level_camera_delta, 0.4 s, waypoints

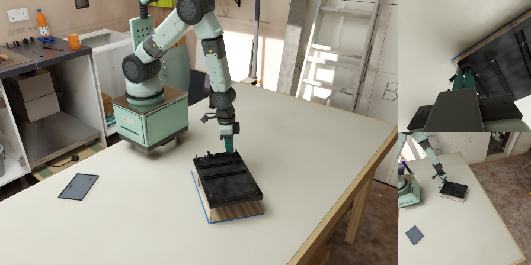R 96 743 1155, 10 99 -1, -17 0 -99, 6. Camera 838, -2 50 87, 100 3 0

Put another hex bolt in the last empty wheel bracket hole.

R499503499500500500494
